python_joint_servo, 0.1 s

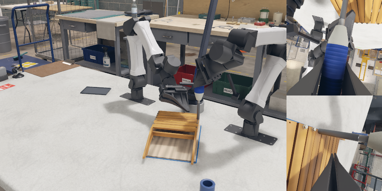R joints 70 -7 141 -13 106 89, 206 92 106, 53 68 -51, 17 50 85, 3. L joints 17 -33 119 69 32 -59, 190 128 216, -4 -88 -48, 100 -3 -4, 37. Camera 1151 657 618, -71 -59 -38, -64 77 -2
right.servo_j([1.222, -0.118, 2.464, -0.219, 1.841, 1.561])
right.gripper.move(0.003)
left.servo_j([0.304, -0.584, 2.079, 1.212, 0.555, -1.026])
left.gripper.move(0.037)

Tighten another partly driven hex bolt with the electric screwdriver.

left.servo_j([0.304, -0.587, 2.079, 1.214, 0.555, -1.029])
left.gripper.move(0.027)
